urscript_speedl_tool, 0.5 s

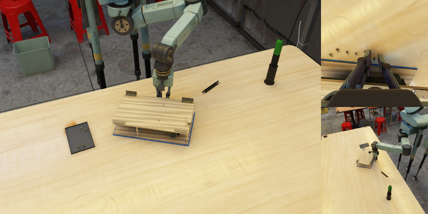R -11 925 1042, 0 100 0, 99 0 -10, 18. Base. Camera 1713, -2 68 73, 100 3 0

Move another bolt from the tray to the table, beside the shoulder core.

speedl(in_tool([-0.023, -0.026, -0.161, -0.01, 0.05, 0.62]), a=5)
rq_move(191)
set_base([0.000, 0.000, 0.000])
